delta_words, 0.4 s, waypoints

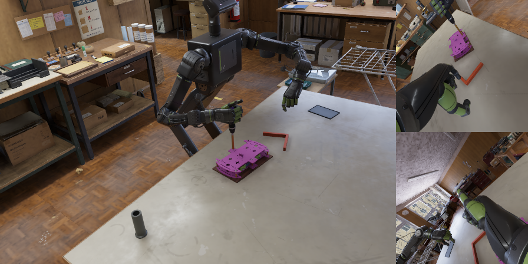R 134 730 1409, 82 -4 57, 57 -7 -82, 0, tips 65 95 80, 22 41 73, 5 39 72, -12 38 71, -28 41 73. L 397 865 1600, 0 100 0, 65 0 76, 39, tips 15 -10 115, 15 -84 116, 6 -44 74, -10 -40 66, -21 -39 59. Base. Camera 1759, -5 52 85, 100 9 0

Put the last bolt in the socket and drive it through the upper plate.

R down 4 tipaway 0 open 1t500500499i500502497m500501495r500501497l500501500 L right 0 close 1t500501500i500500500m500500500r500500500l500500500 B500500500
